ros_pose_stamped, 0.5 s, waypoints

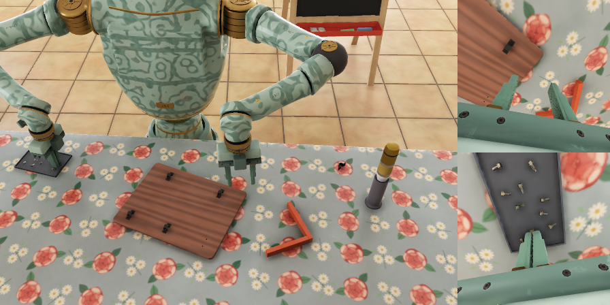R 371 -313 15, 0 0 -100, -98 18 0, 2. L 477 269 99, 9 7 -99, -14 99 6, 52. Base. Camera 1279 308 1012, -70 -6 -71, -8 100 -1
right_pose: {position: {x: 0.3706, y: -0.3132, z: 0.0150}, orientation: {x: 0.638, y: -0.770, z: -0.002, w: 0.001}}
right_gripper: {position: 0.0016}
left_pose: {position: {x: 0.4772, y: 0.2693, z: 0.0987}, orientation: {x: -0.068, y: 0.996, z: 0.034, w: 0.047}}
left_gripper: {position: 0.0516}
base: {forward: 0.0000, left: 0.0000, turn_left: 0.000}

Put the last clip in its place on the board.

right_pose: {position: {x: 0.3707, y: -0.3133, z: 0.0147}, orientation: {x: 0.639, y: -0.770, z: -0.002, w: 0.001}}
right_gripper: {position: 0.0001}
left_pose: {position: {x: 0.3832, y: 0.4353, z: 0.0956}, orientation: {x: -0.270, y: 0.957, z: 0.054, w: 0.090}}
base: {forward: 0.0000, left: -0.0001, turn_left: 0.000}
